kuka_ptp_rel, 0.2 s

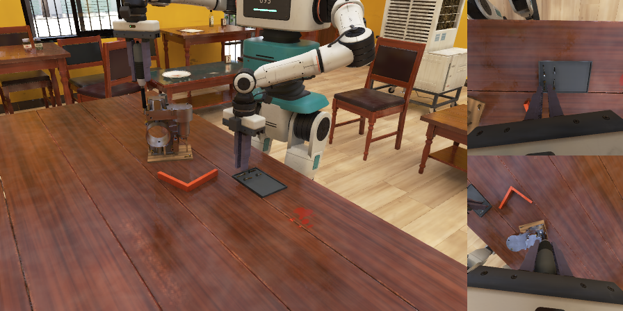R joints 96 21 -89 64 -86 94 13, 579 -143 277, 1 0 -100, 50 -87 0, 30. L joints 73 38 -97 90 -105 72 -128, 479 189 44, 2 -1 -100, 6 100 -1, 13. Torso joints 409. Base. Camera 1214 818 553, -67 -60 -44, -67 74 1

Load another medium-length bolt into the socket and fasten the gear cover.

R: GRIP(0.0)
L: PTP_REL {A1 -0.41, A2 0.32, A3 1.21, A4 0.34, A5 0.35, A6 1.81, A7 13.07}
